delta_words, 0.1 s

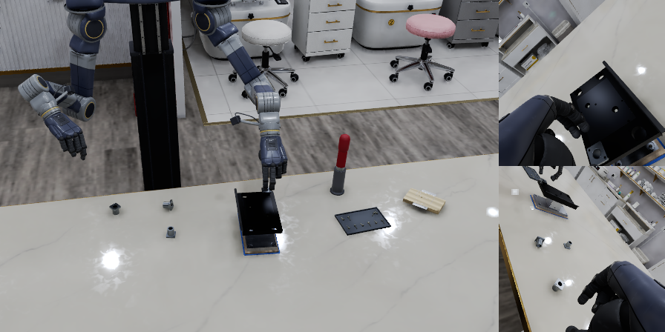R -511 987 1475, 14 98 -11, 77 -18 -61, 18, tips 15 24 125, 15 70 125, 6 44 74, -10 40 66, -21 39 59. L 75 1017 1390, 1 100 -5, -13 5 99, 42, tips 15 -19 124, 24 -75 125, 7 -75 126, -10 -40 66, -21 -39 59. Base. Camera 1149, 1 57 82, 100 -2 0

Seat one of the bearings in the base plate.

R right 0t500500500i501500500m500500500r500500500l500500500 L right 0 close 1t500498500i500502500m500502500r500500500l500500500 B500500500
